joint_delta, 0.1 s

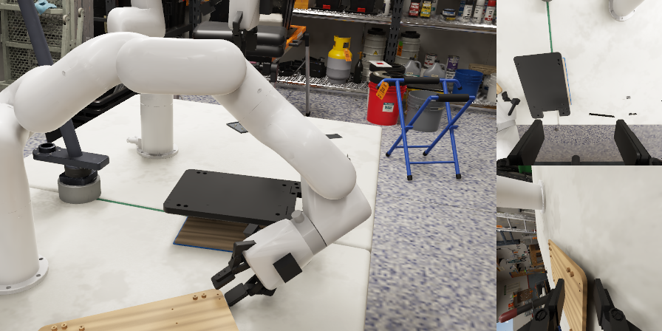R joints 28 53 -17 80 -6 103 -111, 476 -283 45, -71 -47 -53, 44 29 -85, 40. L joints 44 -22 -10 114 -4 88 -144, 366 139 375, 0 0 -100, 0 100 0, 89. Camera 670 -1010 610, -22 89 -40, 96 26 5

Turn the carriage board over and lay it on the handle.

R502482499537497479501500
